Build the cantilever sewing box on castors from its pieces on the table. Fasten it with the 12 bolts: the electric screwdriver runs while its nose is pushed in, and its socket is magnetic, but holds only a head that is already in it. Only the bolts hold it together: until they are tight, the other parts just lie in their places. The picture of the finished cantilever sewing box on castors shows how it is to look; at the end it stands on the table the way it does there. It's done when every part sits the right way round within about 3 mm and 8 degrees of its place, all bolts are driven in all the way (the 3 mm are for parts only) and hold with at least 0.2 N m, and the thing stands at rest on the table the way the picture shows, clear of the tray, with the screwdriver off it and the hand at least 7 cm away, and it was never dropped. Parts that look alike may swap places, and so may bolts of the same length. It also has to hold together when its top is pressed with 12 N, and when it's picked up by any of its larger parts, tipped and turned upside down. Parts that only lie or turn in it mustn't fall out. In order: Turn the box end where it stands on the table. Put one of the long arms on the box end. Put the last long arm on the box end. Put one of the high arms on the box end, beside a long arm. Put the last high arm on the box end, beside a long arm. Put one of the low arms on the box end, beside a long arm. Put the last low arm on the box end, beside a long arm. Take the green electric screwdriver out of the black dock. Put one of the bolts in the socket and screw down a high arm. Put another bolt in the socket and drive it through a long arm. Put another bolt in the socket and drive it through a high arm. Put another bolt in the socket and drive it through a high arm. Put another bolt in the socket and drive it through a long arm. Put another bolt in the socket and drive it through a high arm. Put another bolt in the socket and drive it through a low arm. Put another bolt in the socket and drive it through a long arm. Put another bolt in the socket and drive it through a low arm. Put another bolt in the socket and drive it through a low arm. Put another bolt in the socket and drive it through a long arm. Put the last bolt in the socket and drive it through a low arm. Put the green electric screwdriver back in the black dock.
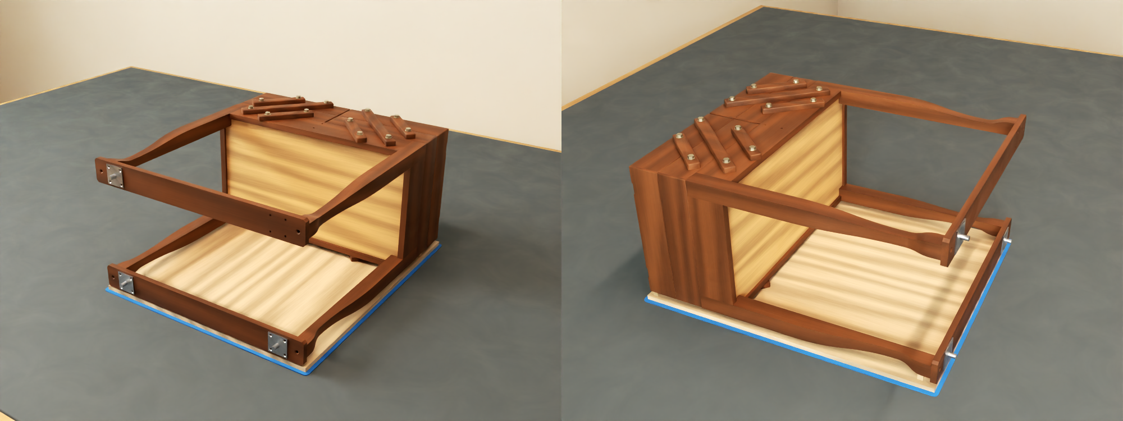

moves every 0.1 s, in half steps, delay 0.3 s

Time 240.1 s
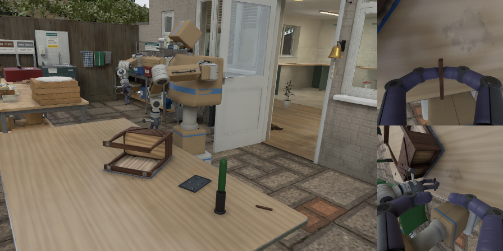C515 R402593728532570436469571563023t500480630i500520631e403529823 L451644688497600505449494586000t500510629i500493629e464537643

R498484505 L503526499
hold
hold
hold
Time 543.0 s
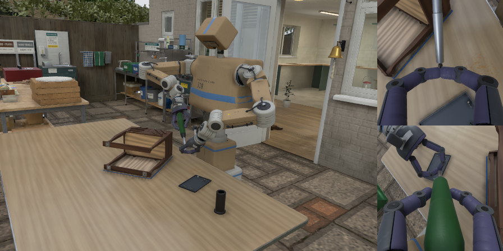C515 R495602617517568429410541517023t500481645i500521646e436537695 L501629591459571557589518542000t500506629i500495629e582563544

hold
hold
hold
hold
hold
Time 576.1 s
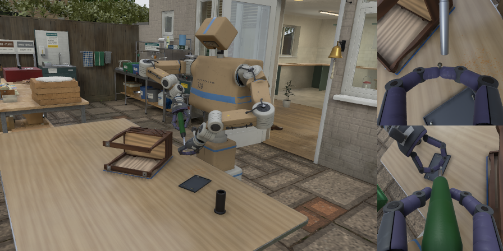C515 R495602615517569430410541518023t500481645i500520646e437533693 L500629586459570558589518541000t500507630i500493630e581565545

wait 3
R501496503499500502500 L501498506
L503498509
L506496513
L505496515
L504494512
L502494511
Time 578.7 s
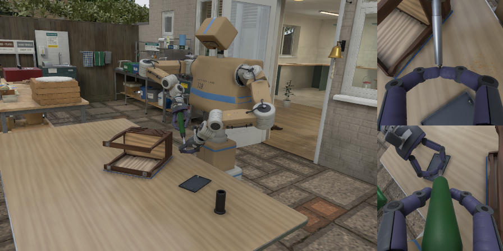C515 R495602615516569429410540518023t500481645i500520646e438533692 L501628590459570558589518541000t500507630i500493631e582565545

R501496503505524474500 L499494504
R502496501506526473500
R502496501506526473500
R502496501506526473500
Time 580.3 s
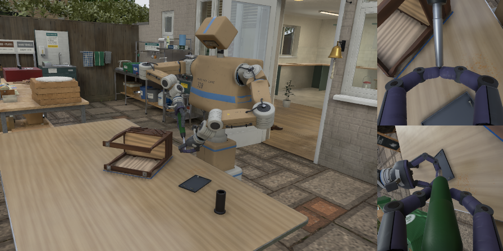C515 R495601615517569430479572566023t500481645i500520646e437537694 L500628590459570558589518541000t500507630i500493631e582564545

R501494503506526473500i500459477 Lt500490494
R501494503505526474500 Lt500491495i500515490
R501494503505524477500 Lt500491494i500516489
R501496503499494504500
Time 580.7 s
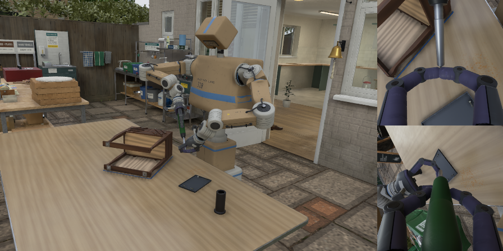C515 R495602615516570430510569571023t500481645i500520646e437539695 L500628590459570558589518541000t500505628i500495630e582565545

Lt500491494
hold
R499496504497500501500
hold
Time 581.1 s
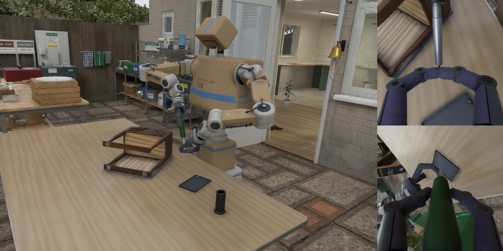C515 R495602615517570431518567572023t500481645i500520646e437539695 L500628590459570558589518541000t500505628i500495630e582565545

hold
hold
hold
hold
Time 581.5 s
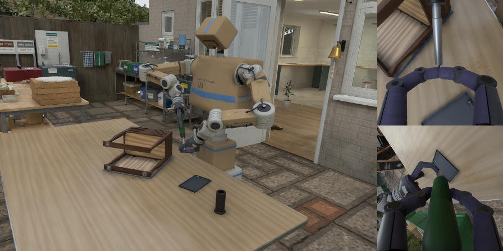C515 R494602615517569430517568571023t500481645i500520646e437540695 L500628590459570558589518541000t500505628i500495630e582565545

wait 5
Lt500492495i500515490
Lt500497497i500508494
Ri500459476 Lt500505500i500497499
Lt500509502i500492501
R502496504
hold
hold
hold
L501498498
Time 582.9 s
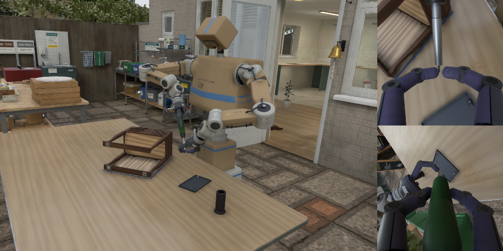C515 R494602615517569430517568571023t500481645i500520646e437540695 L500628590459570558589518541008t500513630i500488630e582565545

R498492506 L506502487
R499488509 L509506479498498496500
R498484513 L504508479493492488500
R494480520 L499510480490488482500
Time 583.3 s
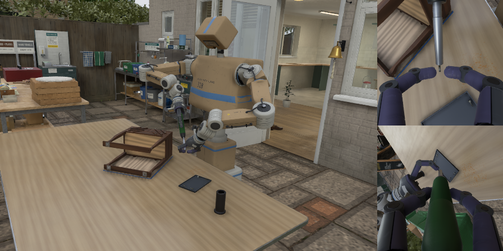C515 R494601615517569430517568571023t500481645i500520646e437540695 L501628589459570558589518541010t500514630i500487631e582564545

R490472527502500501500 L496510481488488478500
R480462530506500502500 L494512477487486477500
R466452526513502502500 L497514472484484477500
R451444523519502503500 L499516468484484477500
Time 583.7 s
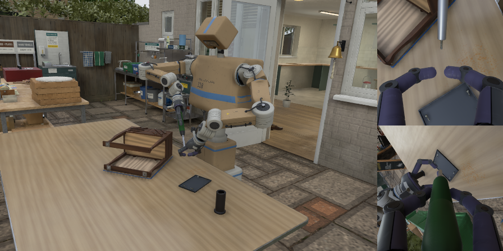C515 R493598619517570430517568572023t500481645i500520646e435536698 L501631584464578551588511546010t500514630i500487631e579563545

R439438524523502505500 L502516468485484478500
R429436525526502508500 L500516467485484478500
R420438524529502507500 L502516468484482480500
R414444525532502506500 L500516467483482479500
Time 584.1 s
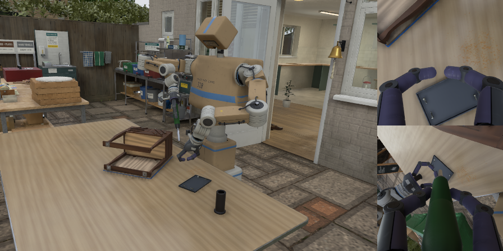C515 R484588624514578439516559579023t500481645i500520646e434521702 L501635577472587539583502555010t500514630i500487631e573562545

R411458526533504508500e515444510 L503518466483482479500
R409470529533504508500 L502518468482482481500
R406480530533502508500 L503518466483482482500e460486507
R405486531532502506500 L501516465482482483500
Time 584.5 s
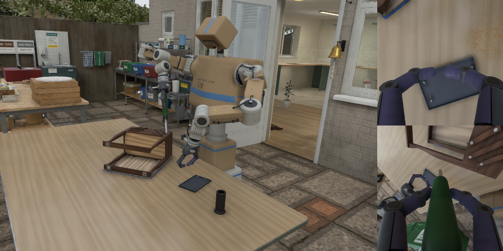C515 R466578629509590457515542590023t500481645i500520646e436507707 L501639569481595527576497565010t500514630i500487631e566561546

R405490531531504508500e524468470 L500516467480482482500
R404490533531504508500e532462461 L501516469479482484500
R404490533531502508500e538464449 L500514474481482485500
R412492528526502508500e540474443 L502516479484484487500
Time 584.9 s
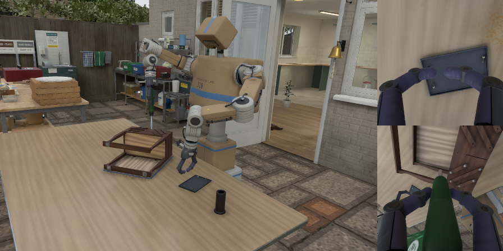C515 R446576635505597478515521597023t500481645i500520646e440501705 L501644561491599513566496575010t500514630i500487631e558559548

R425498527522502507500 L503524485487490491500
R443506525514502507500 L502526489492494495500
R464512519507500504500 L502522497
R480512516 L502516501
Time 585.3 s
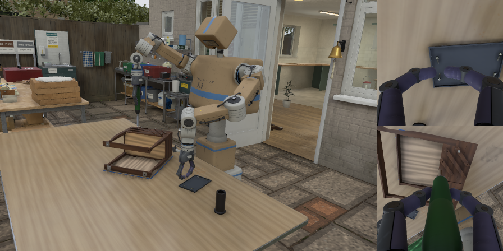C515 R430576641501600495516504599023t500481645i500520646e446495697 L502648556498600503558499582010t500514630i500487631e553559551

R493506510
hold
hold
hold
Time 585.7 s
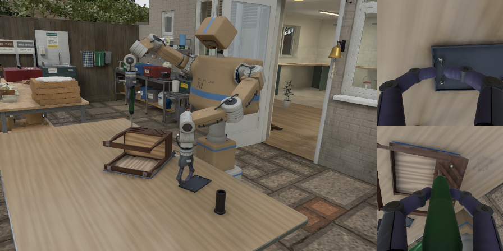C515 R422579644500600500516500599023t500481645i500520646e447497694 L501652555500600500556500583010t500514630i500487631e550562553

hold
hold
hold
R503496502
hold
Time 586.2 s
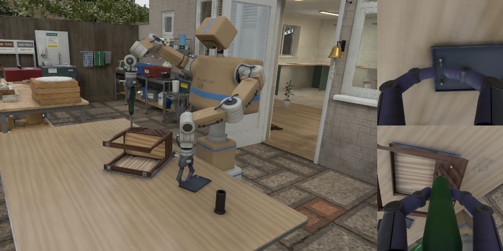C515 R422579644499600500516500599023t500481645i500520646e446497694 L502652555500600500556500583010t500514630i500487631e550562553

hold
R502496504
R497494505
R494492506
R494494506
R495498504
hold
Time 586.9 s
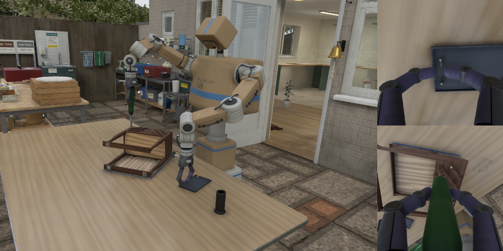C515 R421578644499600500516500599023t500481645i500520646e447497693 L502652555500600500556500583010t500514630i500487631e550562553

R502500504
R504500505
R502502504
hold
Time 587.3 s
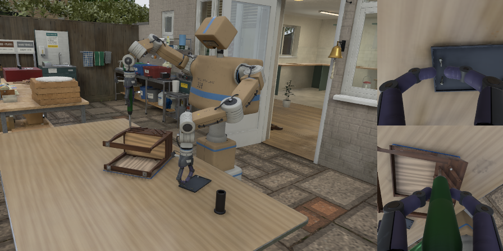C515 R420579644499600500516500599023t500481645i500520646e447497693 L501652555500600500556500583010t500514630i500487631e550562553

R503502502
R503502502
hold
R502500504
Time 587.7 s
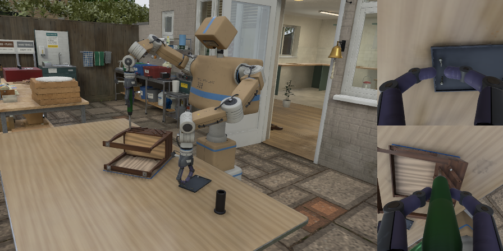C515 R420580644499600500516500599023t500481645i500520646e446498693 L502652555500600500556500583010t500514630i500487631e550562553

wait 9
R502496504
R502494504
R503492502
R505490503
hold
hold
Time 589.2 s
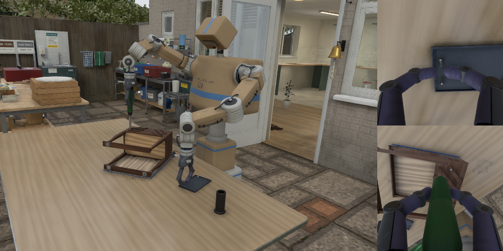C515 R420580644499600500516500599023t500481645i500520646e446498693 L501652555500600500556500583010t500514630i500487631e550562553

R503496502
R503498502
R503500502
R502502504
R502502504
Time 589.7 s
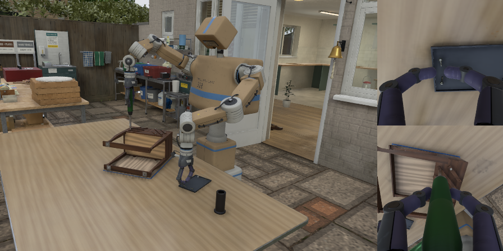C515 R421579644499600500516500599023t500481645i500520646e446497693 L502652555500600500556500583010t500514630i500487631e550562553

hold
R503498502
hold
hold
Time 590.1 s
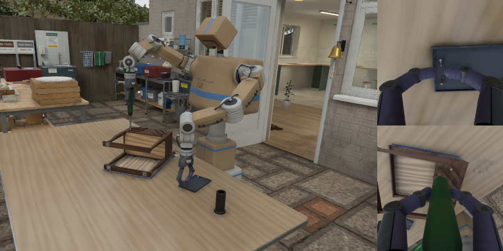C515 R421580644499600500516500599023t500481645i500520646e446498694 L502652555500600500556500583010t500514630i500487631e550562553

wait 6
R502500504
R502506504
R502512504
R502514504
R502516504
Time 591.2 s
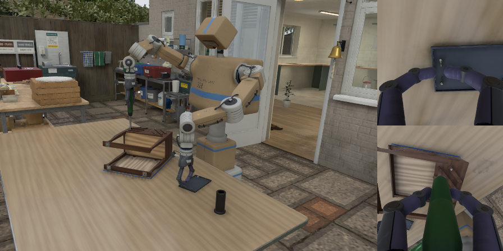C515 R421581644499600500516500599023t500481645i500520646e446499694 L502652555500600500556500583010t500514630i500487631e550562553

R502516504
R502514504
R502516504
hold
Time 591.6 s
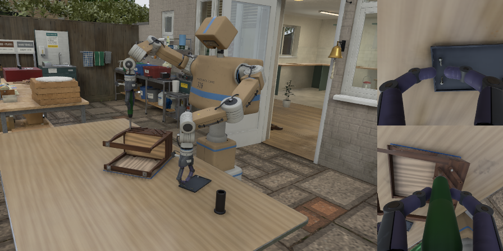C515 R421583644499600500516500599023t500481645i500520646e445500693 L502652555500600500556500583010t500514630i500487631e550562553

Ri500460478
Rt500527487
hold
hold
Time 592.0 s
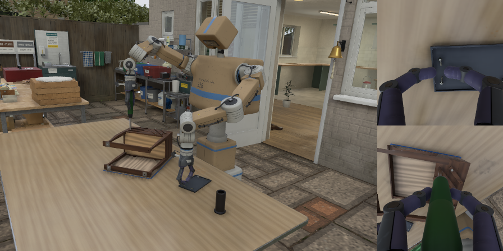C515 R421583644499600500516500599022t500481645i500520646e445500693 L502652555500600500556500583010t500514630i500487631e550562553

R501516506
R501518506
hold
hold
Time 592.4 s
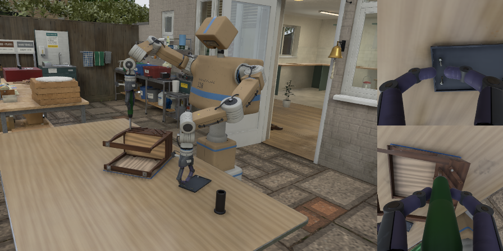C515 R421584644499600500516500599022t500481645i500520646e445500693 L502652555500600500556500583010t500514630i500487631e550562554

hold
R501518506
L501498503
L497502505
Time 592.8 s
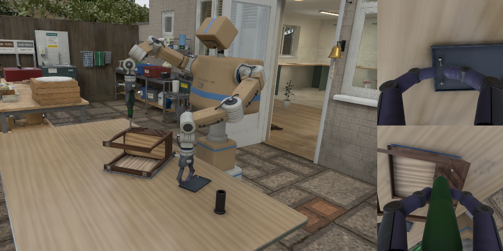C515 R421584644499600500516500599022t500481645i500521646e445500693 L502652555500600500556500583010t500514630i500487631e550562554

L493506507
R501518506 L493510507
L494512506
L497510505
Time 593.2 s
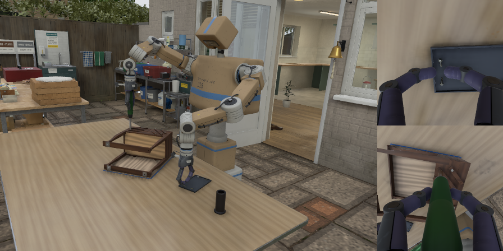C515 R421584644499600500516500599022t500481645i500521646e445500693 L501653555500600500556500583010t500514630i500487631e549562554

L499508504
R502518504 L501504503
L501502503
R501518506
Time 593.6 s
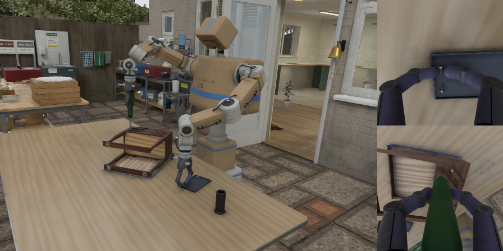C515 R421584644499600500516500599022t500481645i500521646e445500693 L500656556500600500556500583010t500514630i500487631e548563556

hold
hold
hold
R501518506
